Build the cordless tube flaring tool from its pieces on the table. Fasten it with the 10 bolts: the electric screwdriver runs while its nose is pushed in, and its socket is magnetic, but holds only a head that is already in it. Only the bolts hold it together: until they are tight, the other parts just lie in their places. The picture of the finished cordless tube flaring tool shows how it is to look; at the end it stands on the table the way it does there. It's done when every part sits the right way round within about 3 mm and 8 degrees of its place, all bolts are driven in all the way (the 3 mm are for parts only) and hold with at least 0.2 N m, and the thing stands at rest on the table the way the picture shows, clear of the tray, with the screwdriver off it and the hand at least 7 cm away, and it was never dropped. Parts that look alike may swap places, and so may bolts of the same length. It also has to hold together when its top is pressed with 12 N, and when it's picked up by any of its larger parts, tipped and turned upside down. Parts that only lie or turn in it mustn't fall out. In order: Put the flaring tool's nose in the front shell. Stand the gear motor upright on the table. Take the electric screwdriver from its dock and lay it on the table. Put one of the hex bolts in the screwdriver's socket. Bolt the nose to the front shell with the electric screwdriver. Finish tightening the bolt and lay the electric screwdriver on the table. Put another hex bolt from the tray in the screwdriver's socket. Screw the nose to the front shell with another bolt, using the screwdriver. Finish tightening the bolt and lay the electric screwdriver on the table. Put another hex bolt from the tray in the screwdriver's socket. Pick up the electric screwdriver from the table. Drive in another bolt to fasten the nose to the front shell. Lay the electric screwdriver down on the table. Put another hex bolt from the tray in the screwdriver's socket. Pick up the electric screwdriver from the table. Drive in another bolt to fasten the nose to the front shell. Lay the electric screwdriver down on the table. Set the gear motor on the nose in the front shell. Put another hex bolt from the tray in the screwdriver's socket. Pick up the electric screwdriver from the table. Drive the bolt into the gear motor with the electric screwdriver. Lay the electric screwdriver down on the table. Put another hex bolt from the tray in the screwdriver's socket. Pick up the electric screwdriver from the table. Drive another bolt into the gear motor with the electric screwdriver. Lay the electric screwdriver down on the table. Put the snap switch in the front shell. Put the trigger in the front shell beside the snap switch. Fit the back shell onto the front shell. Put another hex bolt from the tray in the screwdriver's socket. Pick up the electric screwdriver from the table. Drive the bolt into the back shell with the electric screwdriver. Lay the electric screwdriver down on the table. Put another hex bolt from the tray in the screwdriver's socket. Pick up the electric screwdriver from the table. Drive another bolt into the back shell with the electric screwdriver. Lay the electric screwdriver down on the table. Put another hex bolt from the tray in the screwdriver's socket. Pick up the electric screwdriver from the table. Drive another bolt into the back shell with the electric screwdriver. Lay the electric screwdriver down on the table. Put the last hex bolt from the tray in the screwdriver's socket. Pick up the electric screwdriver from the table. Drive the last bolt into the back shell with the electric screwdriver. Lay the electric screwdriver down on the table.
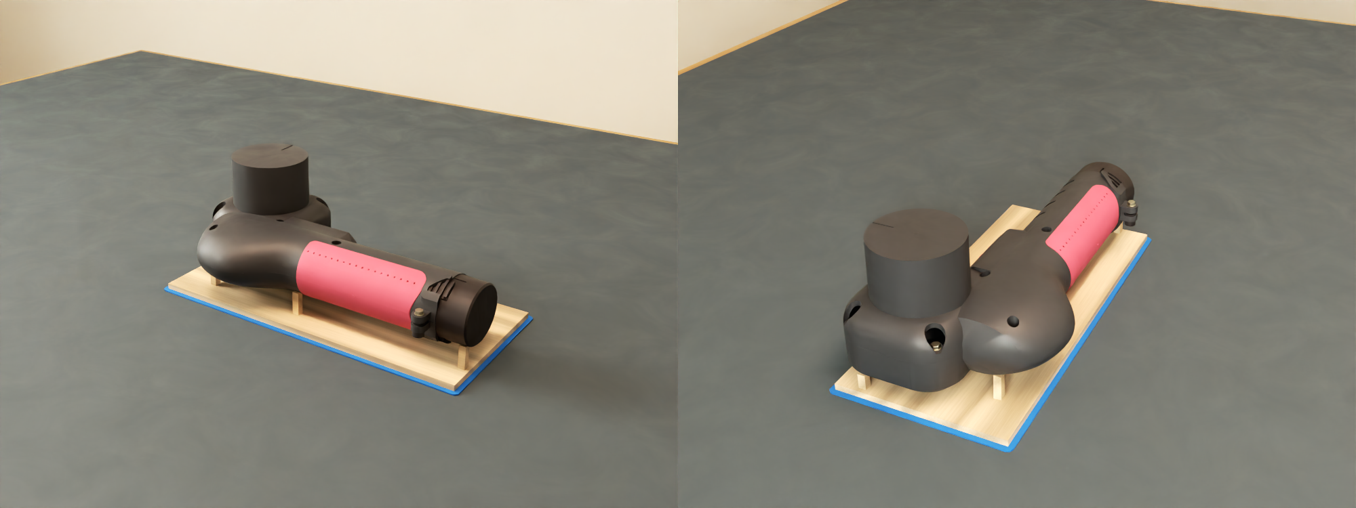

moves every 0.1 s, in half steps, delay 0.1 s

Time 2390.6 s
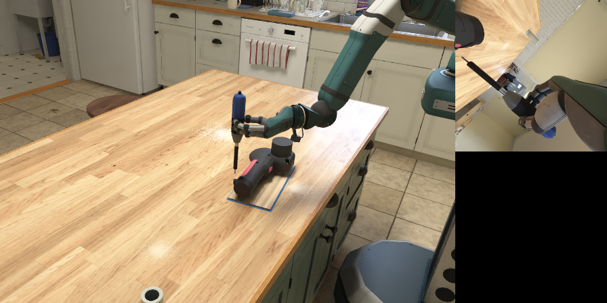C528 R514604488404499528472499404026t515524624i524565625m507566625e614524517

hold
hold
hold
hold
hold
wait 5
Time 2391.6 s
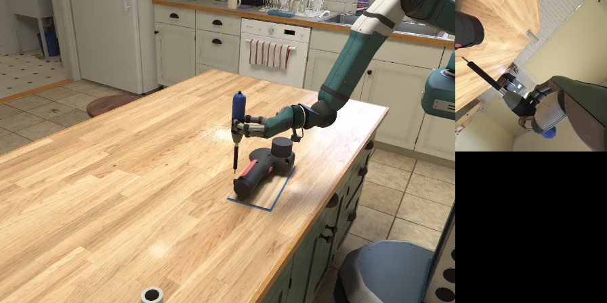C528 R514604488404499528472499404026t515524624i524565625m507566625e614524517

hold
R504506500
R506520499498500502500
R506524499t502529490
R504514500
hold
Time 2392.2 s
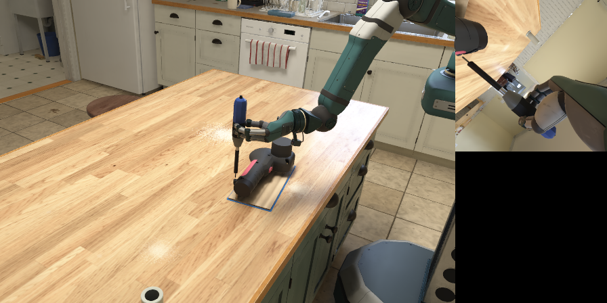C528 R515607488404499527473498404026t515524624i524565625m507566625e614527517

hold
hold
hold
hold
hold
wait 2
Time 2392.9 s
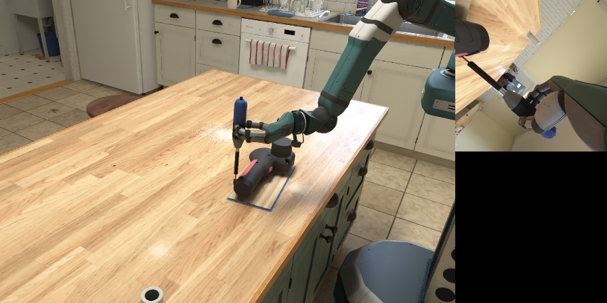C528 R515608488404499527473498404026t515524624i524565625m507566625e613527517

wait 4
Rt503529490
hold
hold
hold
Rt501529490
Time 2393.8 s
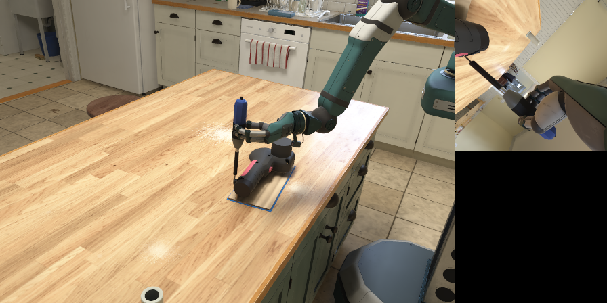C528 R515608488404499527473498404026t516524624i524566625m507566625e613527517

hold
hold
hold
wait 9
R502498502
R502498504
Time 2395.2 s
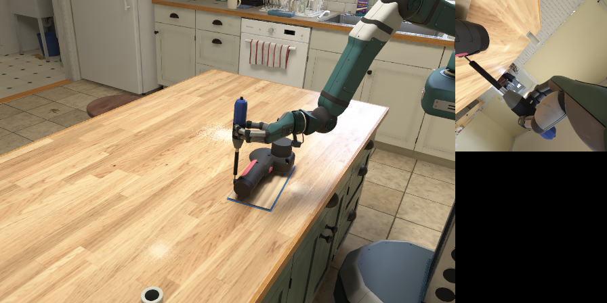C528 R515608488404499527473498404026t516524624i524565625m507566625e613527517

R502502504
R500504502
R500506500
R500504500t500529490
R502504500
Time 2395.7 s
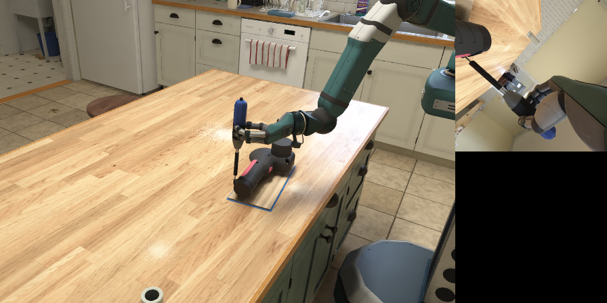C528 R515608488404499528472498404026t516524624i524565625m507566625e613528517

Rt501529490
hold
hold
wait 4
R502498502t502529490
R502492502
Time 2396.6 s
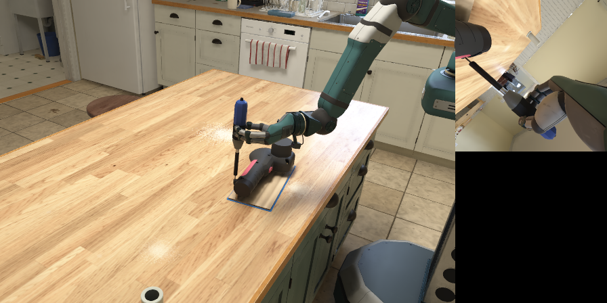C528 R515609488404499528472498404026t515524624i524565625m506566625e613528517

R500490502
R500490502
R500492500
Ri498486496
R500496500
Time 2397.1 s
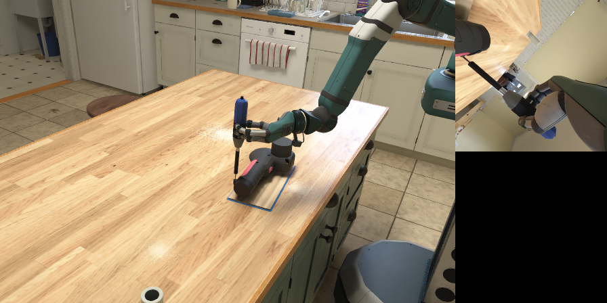C528 R515607488404499528472498404026t516524624i524565625m507566625e613527517

hold
hold
Ri498485495
hold
hold
hold
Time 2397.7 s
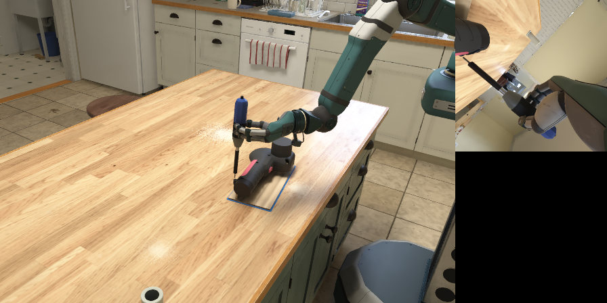C528 R515607488404499528472498404026t516524624i524566625m507566625e614527517

hold
hold
hold
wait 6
R500500498
R501500494
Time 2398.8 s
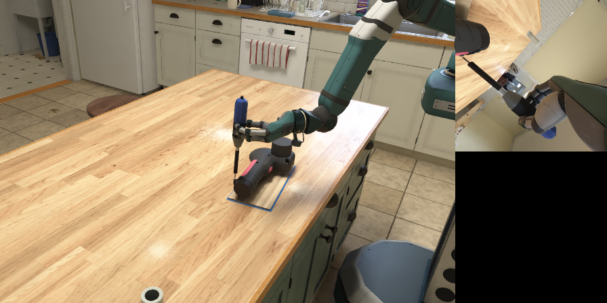C528 R515607488404499528472498404026t516524624i524565625m507566625e614527517

R499504494
R498504496
R500506500498500500500
R502506500
R502506500500500500500
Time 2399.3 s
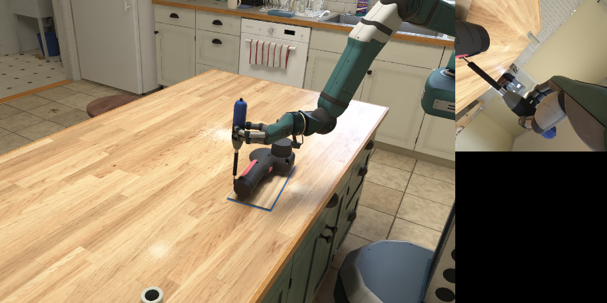C528 R515608487404499527473498404026t515524624i524565625m507566625e613528516

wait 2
Rm499486495
Rt503529490
hold
Rm499486494
R502502502
R502498502
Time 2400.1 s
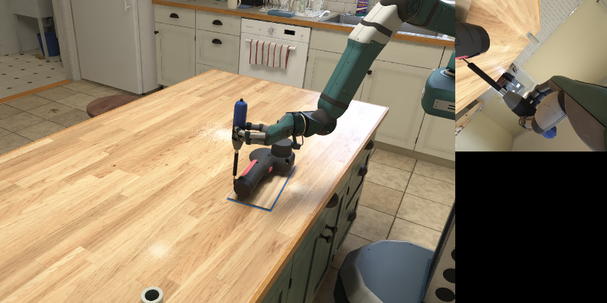C528 R515609487404499527473497404026t515525624i524565625m506566625e613529516

R502494502
R500492500
R500490500
R500490500
hold
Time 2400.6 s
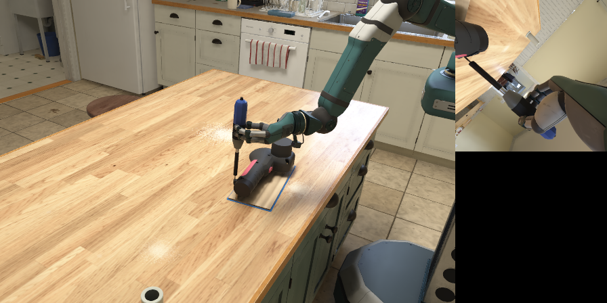C528 R515608487404499527473498404026t516524624i524566625m506566625e613527516

hold
hold
hold
hold
hold
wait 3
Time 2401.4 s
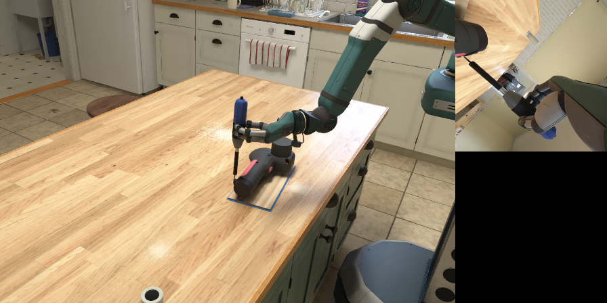C528 R515607487404499527473498404026t516524624i524566625m506566625e614527517

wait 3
R501500506
R501500508t501529490
R501500506
R502498502500500500500
hold
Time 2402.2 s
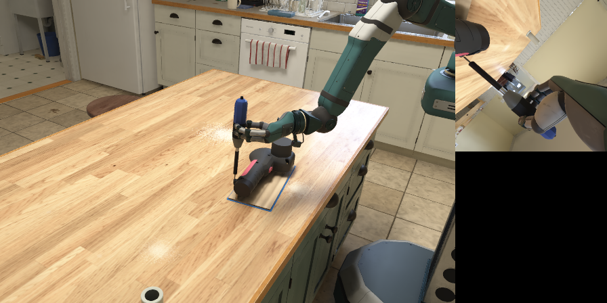C528 R515608488404499528472498404026t516524624i524566625m506566625e613527517

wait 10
R500500500
R500502500
R500504500
R502506500
R502506500
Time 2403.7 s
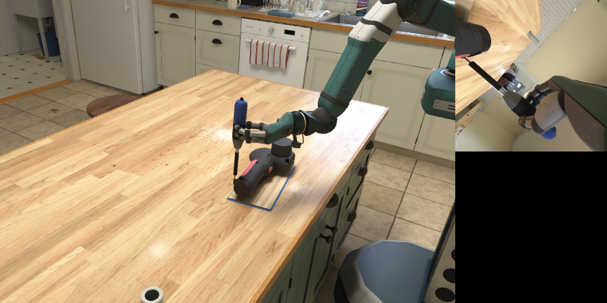C528 R515608488404499528472498404026t515524624i524566625m506566625e613528517

R500508502
R500508502
hold
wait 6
R500502500
R500496500
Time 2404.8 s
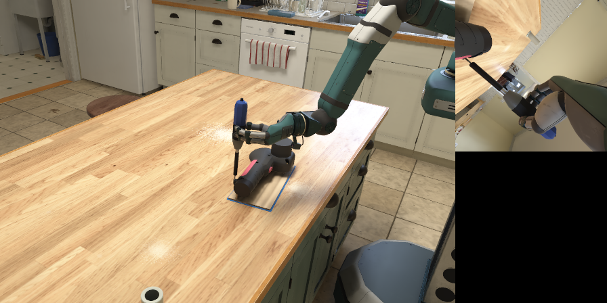C528 R515609488404499528472497404026t515525624i524566625m506566625e613529517

R502492502
R502492502
R500492502
hold
hold
